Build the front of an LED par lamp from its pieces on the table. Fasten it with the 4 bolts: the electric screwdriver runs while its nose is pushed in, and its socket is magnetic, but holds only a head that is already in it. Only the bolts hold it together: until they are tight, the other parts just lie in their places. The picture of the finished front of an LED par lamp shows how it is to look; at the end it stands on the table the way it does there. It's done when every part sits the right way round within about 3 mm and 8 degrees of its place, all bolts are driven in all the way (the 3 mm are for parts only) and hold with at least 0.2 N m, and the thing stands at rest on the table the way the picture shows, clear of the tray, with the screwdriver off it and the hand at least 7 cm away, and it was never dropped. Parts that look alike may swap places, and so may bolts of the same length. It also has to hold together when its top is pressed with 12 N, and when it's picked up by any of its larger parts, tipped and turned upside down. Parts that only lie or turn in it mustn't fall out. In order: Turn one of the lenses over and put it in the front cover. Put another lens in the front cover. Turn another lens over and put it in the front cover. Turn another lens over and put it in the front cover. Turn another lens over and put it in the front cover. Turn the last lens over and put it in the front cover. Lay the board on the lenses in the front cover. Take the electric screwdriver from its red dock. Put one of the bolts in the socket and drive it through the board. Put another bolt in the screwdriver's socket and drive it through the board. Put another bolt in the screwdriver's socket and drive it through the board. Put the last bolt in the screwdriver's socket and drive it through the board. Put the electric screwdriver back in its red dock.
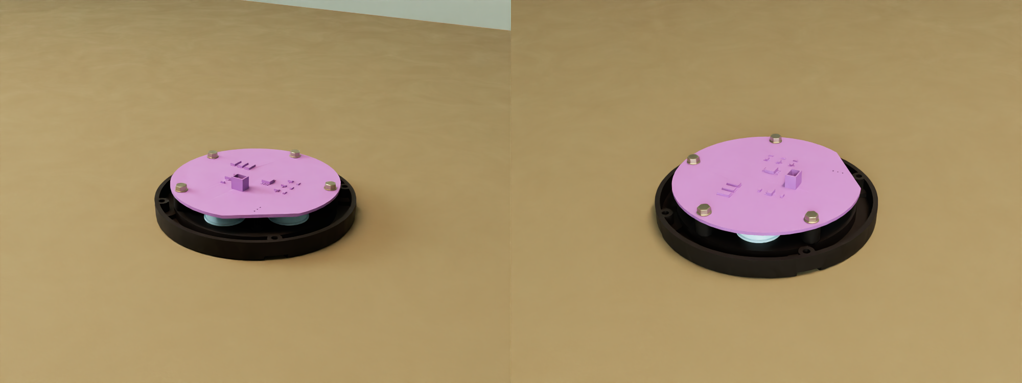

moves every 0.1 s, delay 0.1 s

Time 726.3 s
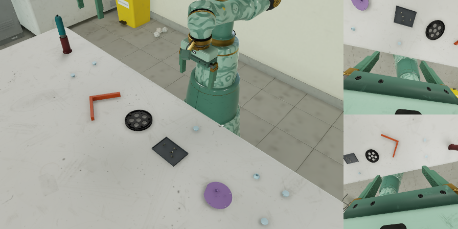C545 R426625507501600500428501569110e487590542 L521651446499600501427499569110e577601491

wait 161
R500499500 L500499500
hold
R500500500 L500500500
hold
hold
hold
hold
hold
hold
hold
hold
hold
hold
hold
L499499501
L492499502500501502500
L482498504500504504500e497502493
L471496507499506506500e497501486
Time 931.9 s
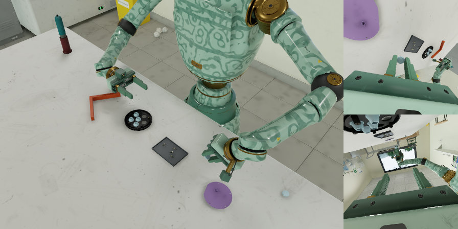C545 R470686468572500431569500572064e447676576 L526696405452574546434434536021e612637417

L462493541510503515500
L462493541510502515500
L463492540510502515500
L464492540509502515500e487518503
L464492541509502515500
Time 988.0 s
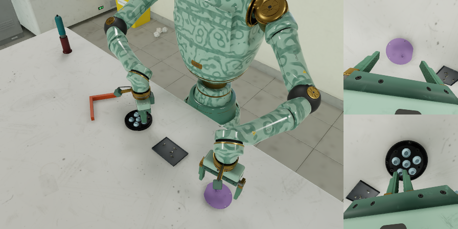C545 R472712457500600500475500597012e444649523 L537704377499600501416499554110e598646417

hold
R500500501500500500497
hold
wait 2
R501500500
R501501500
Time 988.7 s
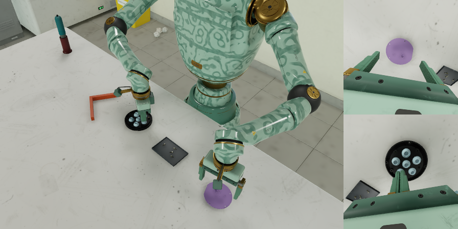C545 R472712457501600500475500597001e444649523 L537704377499600501416499554110e598646417

R500502500
R500502501
R500502501
hold
hold
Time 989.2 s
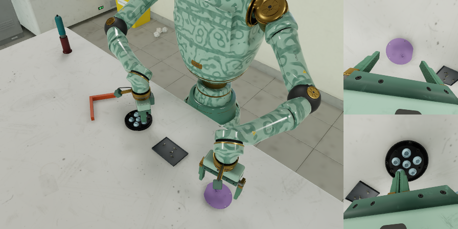C545 R472713457500600500475500597001e445649523 L537704377499600501416499554110e598646417

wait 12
R500500501
R501499500
hold
R502500500
R502500502
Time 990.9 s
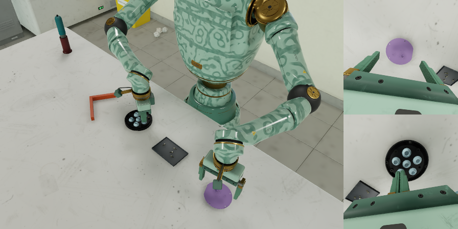C545 R472713457500600500475500597001e445649523 L537704377499600501416499554110e598646417

R501500503
R499500503
R497500502
R497500500
R498500498
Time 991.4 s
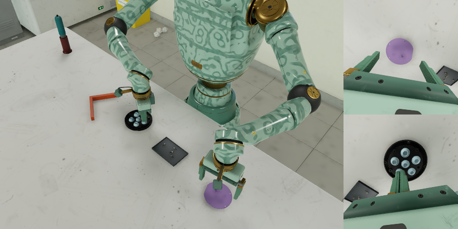C545 R472713458501600500475500597001e444649524 L537704377499600501416499554110e598646417

R499499497
R500499497
R502499498
R503500499
R503500501
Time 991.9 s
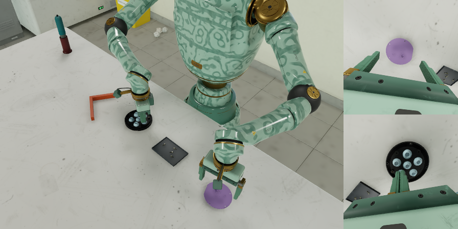C545 R472713456501600500475500597001e445649522 L537704377499600501416499554110e598646417

R502500502
R501499503
R500499504
R499500503
R498500502
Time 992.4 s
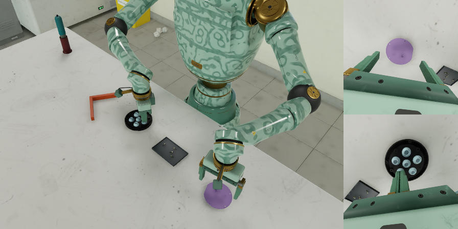C545 R473713457500600500475500597001e444649523 L537704377499600501416499554110e598646417

R498500500
R499499499
R500499498
hold
R501499499
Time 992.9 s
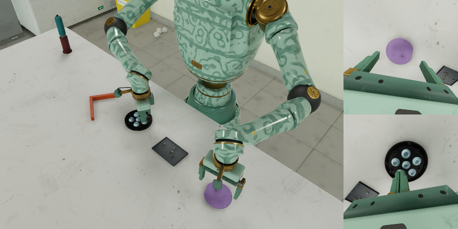C545 R472713457501600500475500597001e445649523 L537704377499600501416499554110e598646417

R502499500
hold
R501500501
R500500501
R499500501
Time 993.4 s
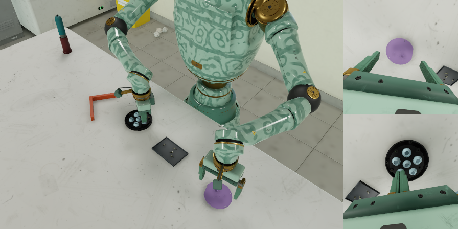C545 R472713457501600500475500597001e445649523 L537704377499600501416499554110e598646417

R499501501
hold
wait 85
L500500501500499500500
R500498500 L500501500500495500500
R500496501 L501501500500489500500
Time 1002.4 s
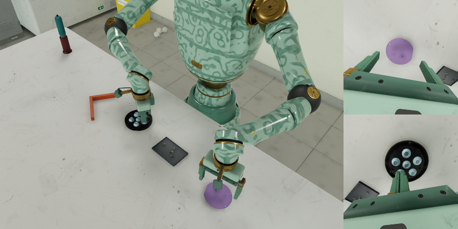C545 R472713457501600500475500597001e445649523 L537704377499600501414499552110e598646417

R500492501 L501502500501481501500
R500489501 L501503500502474502500
R499485502499501499500 L501504500502470502500e502504502
R497484505499502496509 L502504500502469502500
R493484511499504492500 L502504500502468502500
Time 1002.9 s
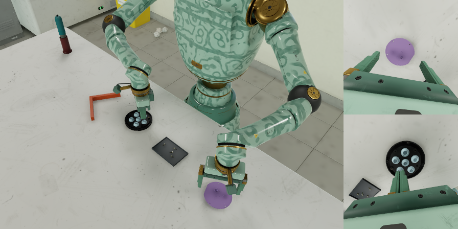C545 R471707458503600499476502597006e441646525 L538706377496600503400495507110e599647417

R489486516499506489516 L501504499503468502500
R488490518499507487500 L501504500503469501500
R488494519499507487500 L501504500503469501500
R488495518499507487500 L501504499504469501500
R489495518499507488515 L501504500504469501500
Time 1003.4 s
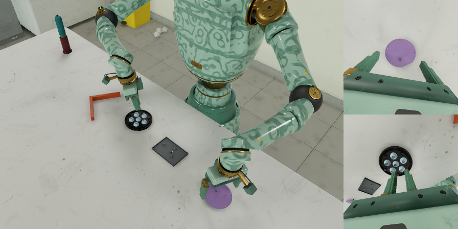C545 R465702468526596494491509599035e432647539 L538709376491599506416496445110e600647418

R489495518499507487500 L501504500504469501500
R488494519500507486500 L501505500504471501500
R487495519500507486500 L500508500503477501500
R487495518500507487514 L500512501502484500500
R487495518501506486500e496505526 L500513502501492500500
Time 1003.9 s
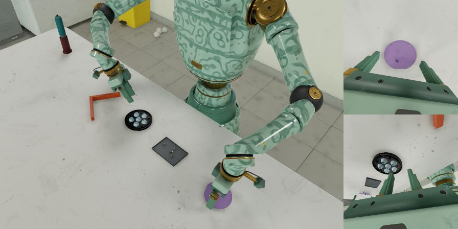C545 R459699477546588489505510599051e427648555 L538712376488599507445499416110e600648418

R487494519501506486500 L499511501
R488494519501506486500 L499507500
R488494518501506487510 L499503501
R489495516501505488500 L500501501
R491495514502504490500 L500501501500500500497
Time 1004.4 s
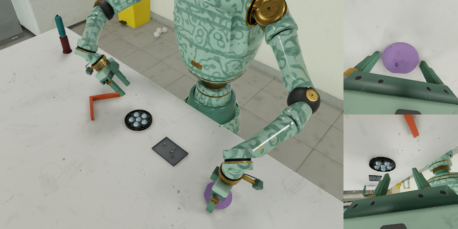C545 R453696486564575484518506598061e426649567 L538716376487599507447499415110e600650419

R492495512502503491500
R492496512501503491503 L500501500500500500497
R492497511501503492500
R494497509501502494500 L500500500500500501497
R497497504501501496500
